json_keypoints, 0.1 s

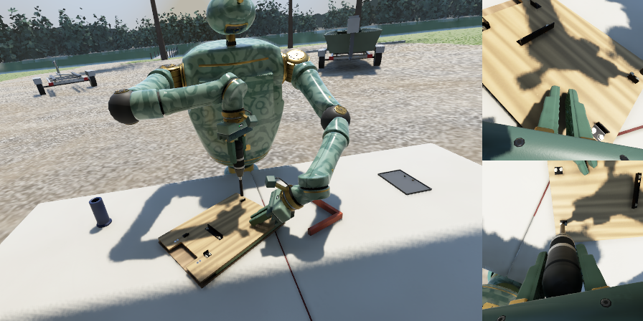R 381 -48 185, 1 0 -100, 67 -75 1, 35. L 514 -31 36, -30 -73 -61, -92 38 0, 10. Base. Camera 1126 -124 534, -89 10 -44, 15 98 -9
{"right": {"points": [379.7, -47.6, 305.3, 362.7, -27.4, 185.0, 399.4, -68.6, 185.5]}, "left": {"points": [550.2, 56.7, 109.3, 499.9, -25.2, 35.9, 527.4, -36.7, 35.9]}, "base": [0.0, 0.0, 0.000]}

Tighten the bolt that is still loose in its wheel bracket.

{"right": {"points": [383.9, -51.4, 314.0, 378.4, -44.2, 193.9, 392.0, -59.4, 194.1]}, "left": {"points": [549.5, 56.8, 106.3, 499.2, -24.7, 32.5, 526.8, -36.2, 32.4]}, "base": [0.1, 0.2, 0.000]}
